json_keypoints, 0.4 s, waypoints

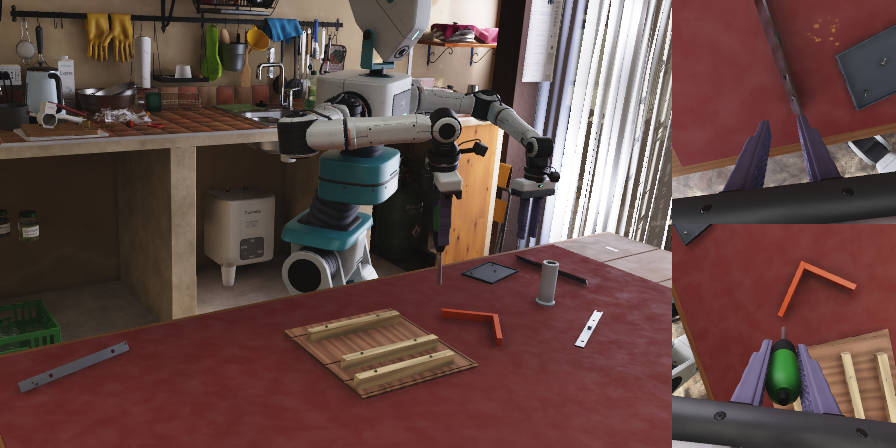R 353 -416 219, 3 21 -98, 44 -88 -18, 30. L 515 161 81, -1 0 -100, -67 -74 0, 34. Base. Camera 589 -1949 702, -29 91 -29, 95 31 5
{"right": {"points": [350.0, -441.8, 336.4, 342.3, -394.1, 223.8, 364.5, -438.0, 214.8]}, "left": {"points": [516.1, 160.1, 200.8, 496.7, 140.6, 80.9, 533.0, 180.7, 80.7]}, "base": [0.0, 0.0, 0.000]}

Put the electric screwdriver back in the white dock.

{"right": {"points": [458.6, -310.3, 361.4, 456.7, -286.6, 243.4, 465.6, -304.4, 241.3]}, "left": {"points": [559.1, 110.6, 177.8, 544.9, 87.3, 57.9, 573.6, 133.2, 57.8]}, "base": [-0.1, 0.0, 0.000]}
